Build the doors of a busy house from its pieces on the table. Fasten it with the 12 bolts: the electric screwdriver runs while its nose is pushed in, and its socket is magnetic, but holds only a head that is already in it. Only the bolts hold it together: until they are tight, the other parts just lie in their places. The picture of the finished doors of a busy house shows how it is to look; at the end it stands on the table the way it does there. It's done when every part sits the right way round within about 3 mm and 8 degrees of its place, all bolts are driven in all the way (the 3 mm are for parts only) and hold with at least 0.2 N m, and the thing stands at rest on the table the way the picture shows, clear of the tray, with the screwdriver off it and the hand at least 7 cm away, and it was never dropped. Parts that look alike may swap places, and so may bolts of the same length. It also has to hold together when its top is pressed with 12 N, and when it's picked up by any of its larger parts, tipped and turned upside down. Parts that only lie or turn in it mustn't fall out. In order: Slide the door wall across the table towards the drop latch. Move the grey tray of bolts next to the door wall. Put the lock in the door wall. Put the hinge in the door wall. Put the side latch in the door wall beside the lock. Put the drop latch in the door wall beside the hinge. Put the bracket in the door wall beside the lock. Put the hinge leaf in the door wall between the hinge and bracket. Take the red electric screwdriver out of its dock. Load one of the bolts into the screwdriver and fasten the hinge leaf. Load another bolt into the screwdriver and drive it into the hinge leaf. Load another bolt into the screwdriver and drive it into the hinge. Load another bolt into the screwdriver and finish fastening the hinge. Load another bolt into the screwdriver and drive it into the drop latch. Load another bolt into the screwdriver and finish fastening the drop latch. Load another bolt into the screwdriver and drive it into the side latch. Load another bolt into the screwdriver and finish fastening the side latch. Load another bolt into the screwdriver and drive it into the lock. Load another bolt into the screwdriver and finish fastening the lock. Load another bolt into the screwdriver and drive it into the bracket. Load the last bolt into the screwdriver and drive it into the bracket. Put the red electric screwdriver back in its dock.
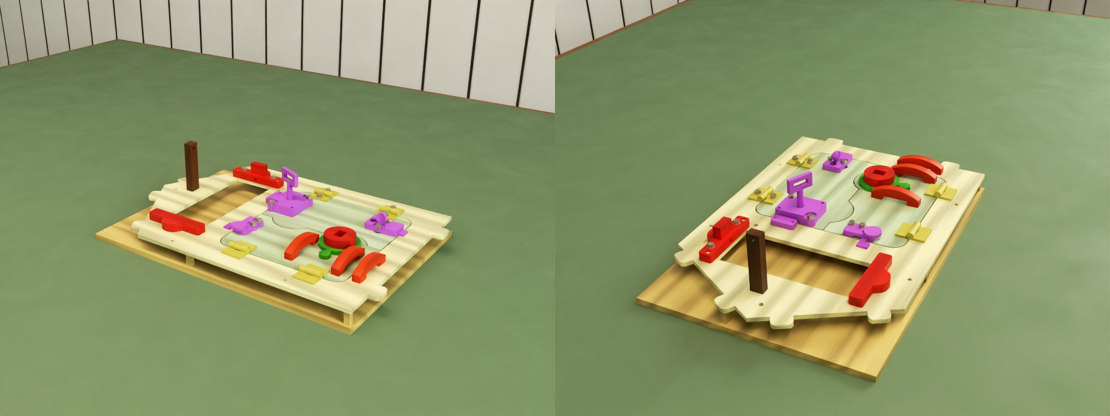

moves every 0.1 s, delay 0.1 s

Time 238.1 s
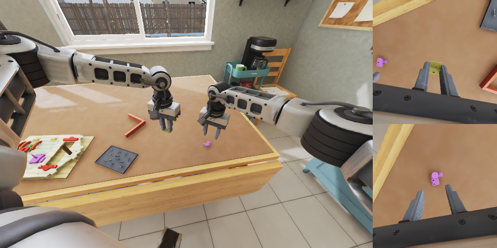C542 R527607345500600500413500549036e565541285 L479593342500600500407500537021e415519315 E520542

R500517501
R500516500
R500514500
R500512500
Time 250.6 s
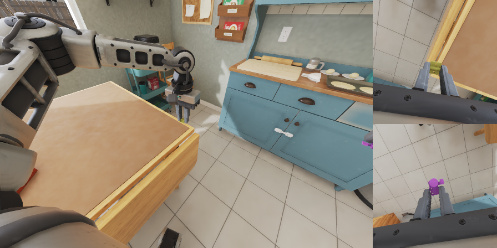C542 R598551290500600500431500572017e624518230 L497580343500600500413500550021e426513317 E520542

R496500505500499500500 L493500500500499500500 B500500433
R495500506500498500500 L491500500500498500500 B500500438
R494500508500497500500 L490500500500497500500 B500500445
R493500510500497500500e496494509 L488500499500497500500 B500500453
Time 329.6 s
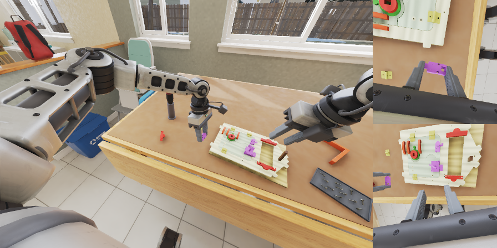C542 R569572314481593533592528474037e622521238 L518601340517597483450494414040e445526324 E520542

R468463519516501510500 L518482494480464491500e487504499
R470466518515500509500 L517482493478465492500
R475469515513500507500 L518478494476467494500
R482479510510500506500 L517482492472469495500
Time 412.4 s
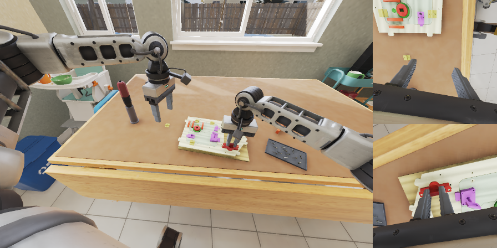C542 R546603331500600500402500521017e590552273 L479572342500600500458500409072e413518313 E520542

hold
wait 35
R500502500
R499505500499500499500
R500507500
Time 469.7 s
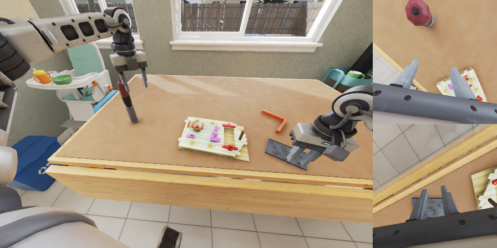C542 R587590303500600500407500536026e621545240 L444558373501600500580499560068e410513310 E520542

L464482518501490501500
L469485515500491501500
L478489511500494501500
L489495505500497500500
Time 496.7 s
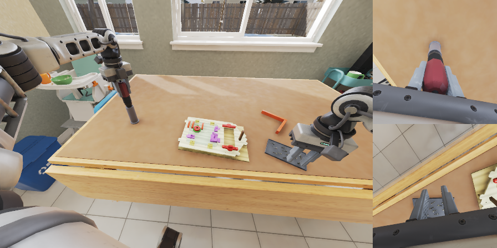C542 R588591303500600500409500542026e621545240 L427572382500600500561500579034e410520312 E520542

R511506510500533500500 L499463500
R512507511500539500500 L499461499
R513507510501541500500 L499460498
R513506510501542500500 L499460499
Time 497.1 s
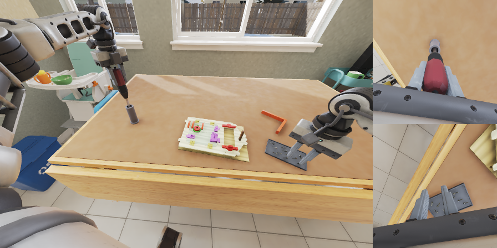C542 R592593308500600500441500581026e620547242 L427557382500600500561500579034e412515312 E520542

R513506510500542500500 L501459499
R513506511500542500500 L506465494500503500500
R513506511500542500500 L514476481500508500500e488488489
R513506511500542500503 L520488469500513500500
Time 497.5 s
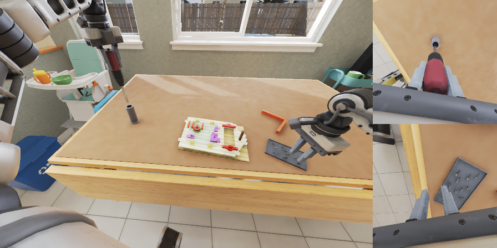C542 R598596312500600500501500600026e618548243 L428542380500600500564500577034e417509313 E520542

R513507511501542499500 L525498462500516500500
R514507511501542499492 L527504461500517499500
R513507512500542500500 L527504462500516499500
R512507511500542500497 L524503466499514499500
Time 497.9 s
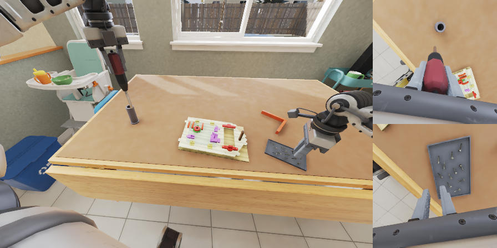C542 R604600318500600500567500574021e616551247 L440542362500600501582499558034e403509304 E520542

R512507511500542500500 L519502473499512500500
R513507511501543499497 L512501481500508500500
R512507511501542499500 Le498498496
R512507510500541500497 L501499498
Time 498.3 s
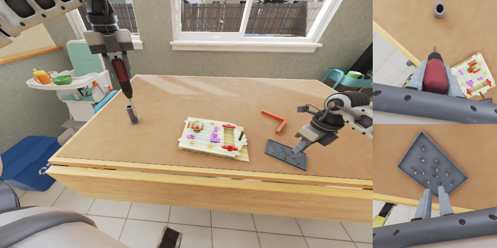C542 R609602323500600500596500527015e614552250 L446543354500600501588500548034e401510302 E520542

R512506510500540500500
R510505509500535500500
R508504508500527500500
R506503505500518499500
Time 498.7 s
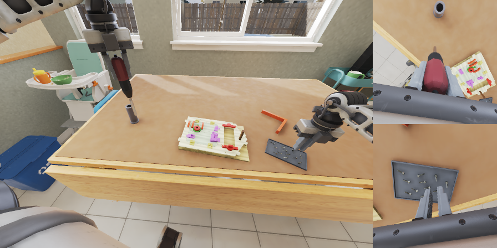C542 R614604327499600500596501472012e611552254 L446542354500600501588499548034e401509302 E520542

R503501502501508499500
R501500500501502500503
R500500500500500500500
R500500500500499500495
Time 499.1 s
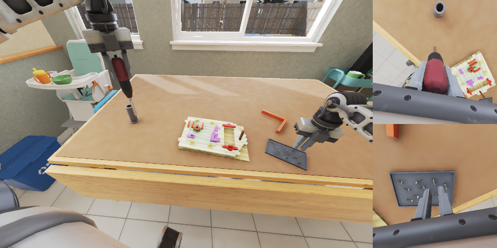C542 R615605328500600500592500461015e610552255 L446542354500600501588499548034e401509302 E520542

hold
R500500499500500500500
hold
hold
R501500500
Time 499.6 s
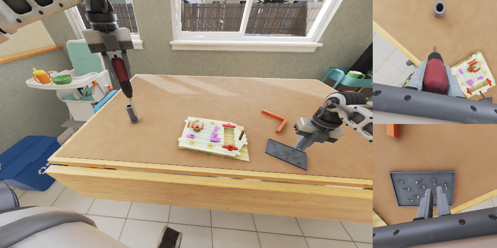C542 R615605328500600500592500462010e610552255 L446542354500600501588500548034e401509302 E520542

hold
hold
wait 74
R500501500
R500507500
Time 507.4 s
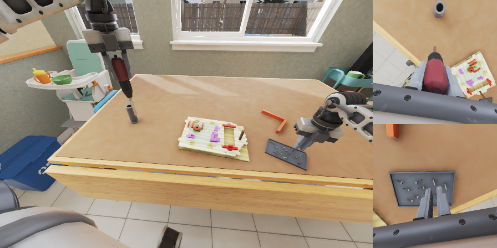C542 R615605328500600500592500462010e610552256 L446542354500600501588499548034e401509302 E520542

R500513500500499500500
R500515500
R500513500500499500500
R500510500
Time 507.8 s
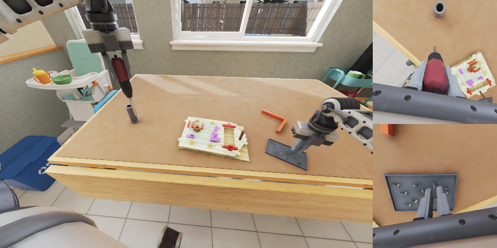C542 R615610328500600500593500463010e609554256 L446542354500600501588500548034e401509302 E520542

R500508500
R500507500
R501506500
R501504500
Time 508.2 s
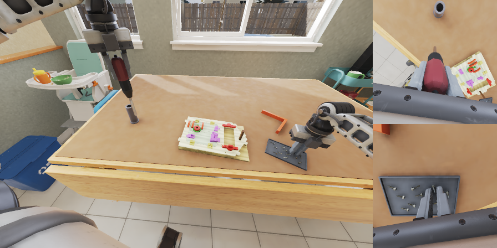C542 R615614328500600500593500463010e608556256 L446542354500600501588499548034e401509302 E520542

hold
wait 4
R500501499500500500490
hold
hold
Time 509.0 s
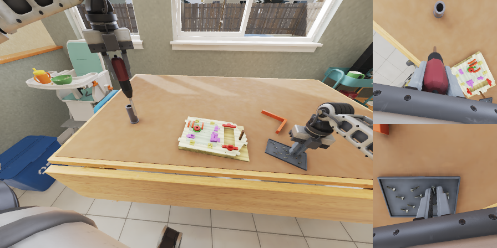C542 R615614328500600500593500463002e608556256 L446542354500600501588499548034e401509302 E520542

hold
hold
hold
hold
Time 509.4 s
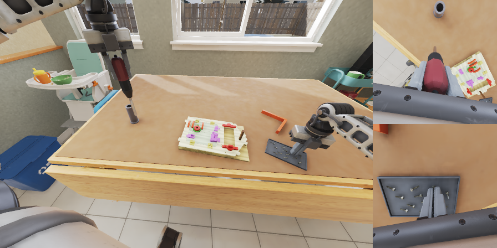C542 R615614328500600500593500463001e608556256 L446542354500600501588499548034e401509302 E520542

hold
hold
hold
hold
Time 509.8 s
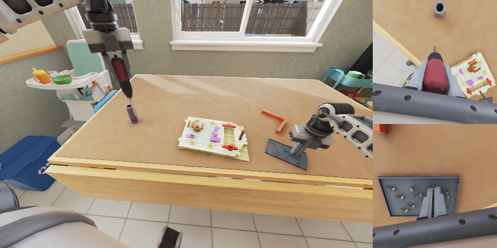C542 R615614328500600500593500463002e608556256 L446542354500600501588499548034e401509302 E520542

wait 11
L501499500500501500500
R500492500 L511501502500507497500
R499481500 L523503505499514494500
R493471503501496502500 L536504507500522491500
R484466506502492504500 L545505508500528488500
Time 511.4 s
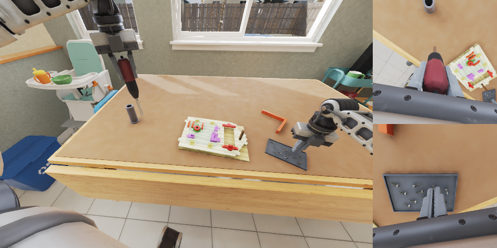C542 R614609328500600500593500464002e609554256 L453543355506600499594494534034e402509304 E520542

R475463509503487506500 L550506509501531487500
R469462511504483507500 L551507510502531486500
R464464513505481508500 L552507510503531486500
R461466513506479508500 L552507509505531485500
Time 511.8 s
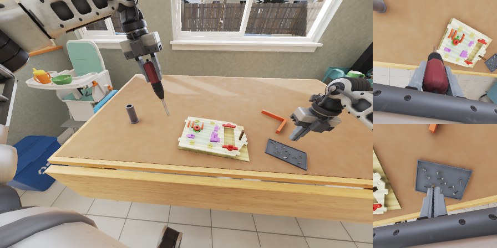C542 R603593332490599505598510485002e609549257 L474547359524597494596475489034e412511311 E520542

R457473514508477509500 L551507509506531485500e527507515
R453480515509476510500 L548507509507529485500
R451489516511475510500 L543508508507525486500
R450495517512475510500 L537510506505521488500
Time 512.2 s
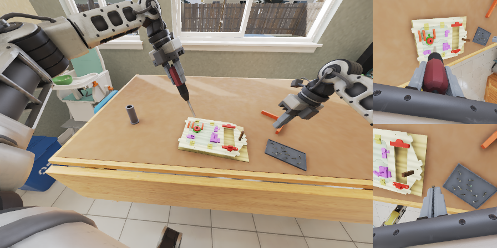C542 R581582339472595511593524527002e604548263 L498552364542590487571458444034e427517319 E520542

R449498517513475509500 L526511502503514492500
R449499517515475509500 L515512498502506496500
R449502516516476508500 L505508498
R450506516517477508500 L501502499
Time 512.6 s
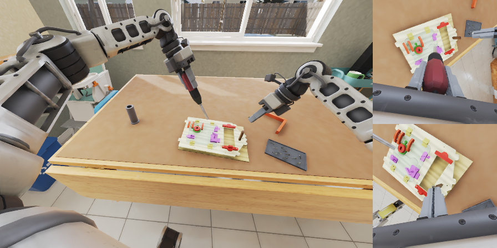C542 R561582346456589516576526560002e599550267 L505557364547587484560455434034e431520321 E520542

R452513516517479507500
R455520515517481507500
R457524514517482506500
R460525513516484505500
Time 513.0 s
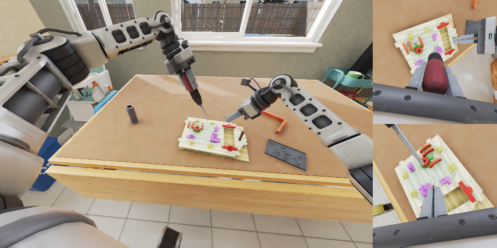C542 R541589352442578521550514585002e591557271 L505557364547587484560455434034e431521321 E520542

R468522510513488504500
R477517506509491503500
R488510503506495502500
hold
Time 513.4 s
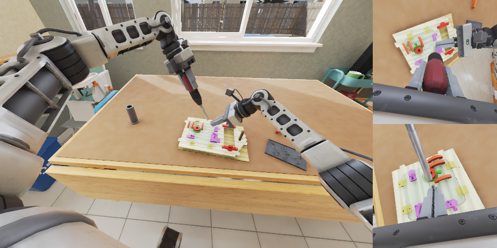C542 R528597356433571523534501594002e582563273 L505557364547587484560455434034e431520321 E520542

R500500500
hold
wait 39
L500499500
L502501500
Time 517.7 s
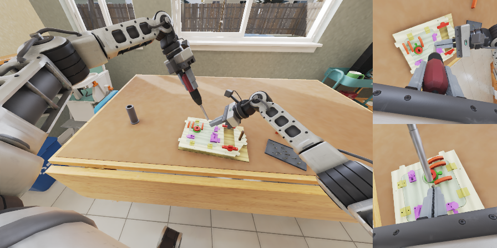C542 R528598356433570524534500594002e581564273 L505557364547587484560455434034e431521321 E520542

L504503500
L504504499
R500499499 L503503499
L503502499
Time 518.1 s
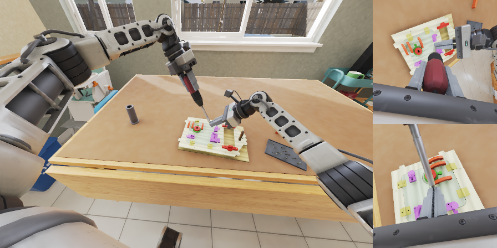C542 R528598356433570524534500594002e581564273 L507559364547587484560455434034e432521321 E520542

L502502500
L501502500
L500502500
L499502500
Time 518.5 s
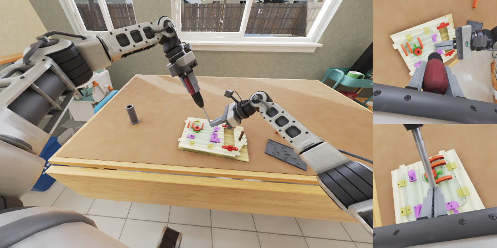C542 R528598356434571524534500594002e581564273 L508560364547587484560455434034e432522321 E520542

L498502500
L497502500
R500498501501500502500 L498502500
R500498501502500506500e499509497 L500501500
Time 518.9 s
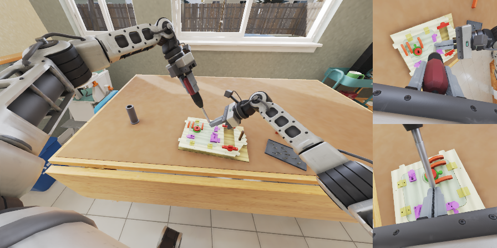C542 R528598356433571524534500594002e581564273 L507560364548586483559454434034e431522321 E520542

R499498500502500510500 L502500500
R498498499503500511500 L502500499
R499498500503501509500 L502501499
L503503499
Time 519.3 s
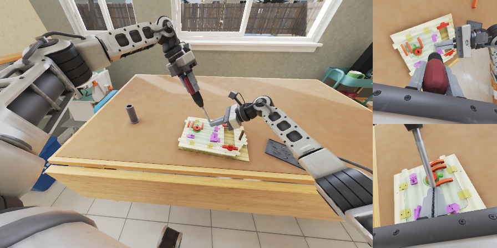C542 R527598356425561526534501594002e581568271 L507559364547586483560455434034e432522321 E520542

R499498500501500502500 L503504499
L504504498
hold
L503502498
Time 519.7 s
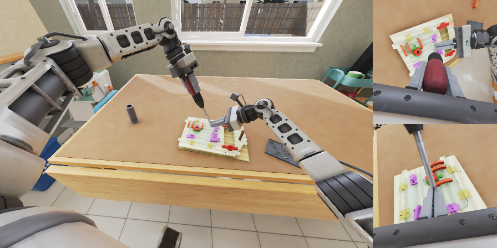C542 R528598356424559527535501594002e581569270 L508561363547587484560455434034e432522321 E520542

L501501499
L499498500
R498497500500500501500 L497497501
hold
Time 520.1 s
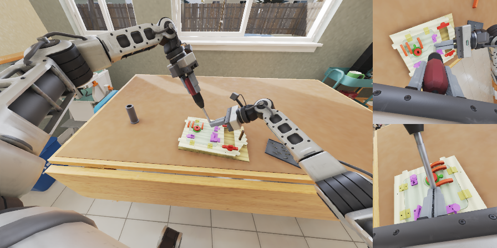C542 R527597356424559527535501594001e581569270 L508560363547587484560455434034e432522321 E520542

L499499500
R500500500
R500500500500500501500
hold
hold
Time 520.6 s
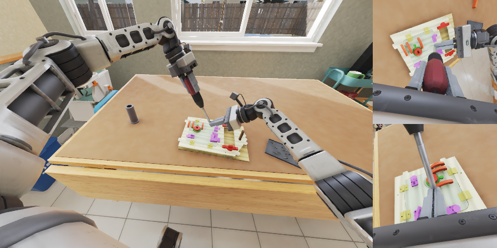C542 R527597356423558527535502594001e581569270 L508560363547587484560455434034e432522321 E520542

hold
hold
hold
hold
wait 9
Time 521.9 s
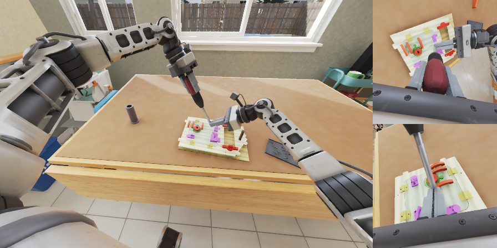C542 R527597356423558527535502594001e581569270 L508560363547587484560455434034e432522321 E520542

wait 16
R500500500500500500514
R500500500500500500509
hold
hold
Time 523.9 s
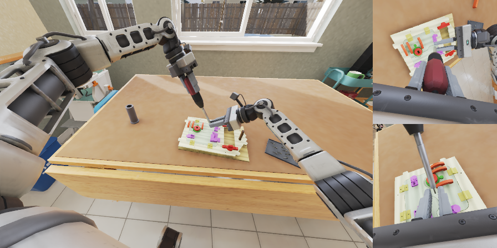C542 R527597356423558527535502594010e581569270 L507560363547587484560455434034e432522321 E520542

R502499499 L499496500
R508494497 L496490501
R513489492500501500500 L494483499500500501500
R511485483501507500500 L500479492502500504500
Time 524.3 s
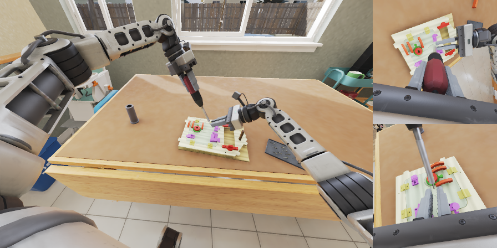C542 R529596355423558527535502594010e582569270 L506558364547587484560455434034e432521321 E520542

R506486474501513501500 L509479483503500508500
R500489467502517502500 L517481475504500512500e514475497
R495494465503519502503 L521484471505500514500
R493504463503519503500 L524491467506500515500
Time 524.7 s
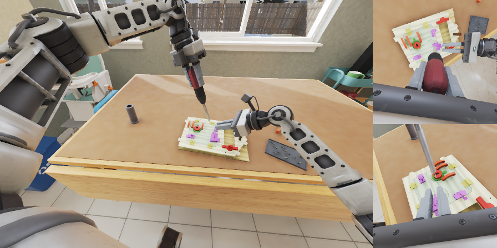C542 R531591344430556544554500584011e595575257 L511550356533594488566468432034e435514320 E520542

R493514464503518504487e509524455 L525500466506500516500
R494519468503516504500 L524510468505500515500
R495519474503513503500 L521517472504500513500
R496517480502510502500 L515521479503500511500
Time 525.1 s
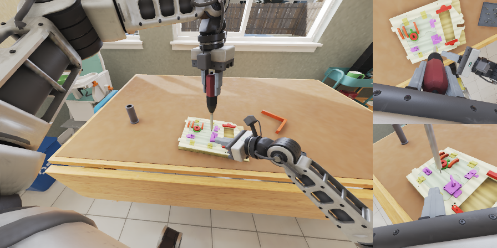C542 R529597329442551564574499568000e599584238 L522552341511599497571490430034e447505319 E520542

R498512486501508502500 L511522485503500508500
R499506492 L506521492
L501518498
L499510501
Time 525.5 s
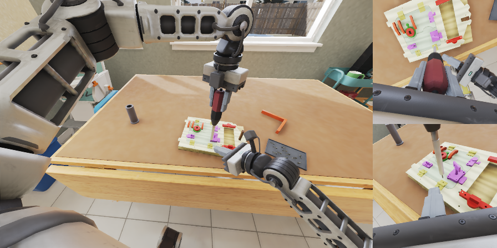C542 R528601324447548570580500561000e597590228 L526561336501600500571499430034e455506319 E520542

hold
hold
hold
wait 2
R500500500 L500498499500500501500
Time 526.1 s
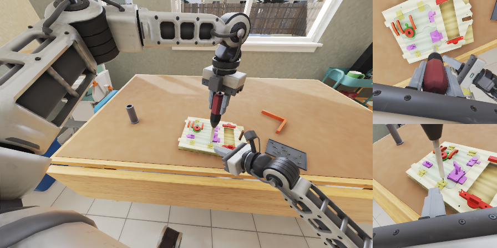C542 R528601324447548569579500561000e597590228 L525563336501600500571499430034e455508319 E520542

hold
hold
L500499500
hold
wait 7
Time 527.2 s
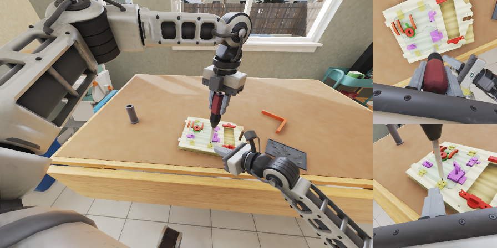C542 R528601324447548569579500561000e597590228 L526563336501600500571500430034e455507319 E520542

hold
hold
hold
hold
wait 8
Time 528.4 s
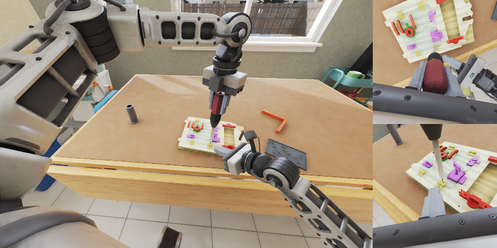C542 R528601324447548569579500561000e597590228 L526563336501600500571500430034e455507319 E520542

hold
hold
hold
hold
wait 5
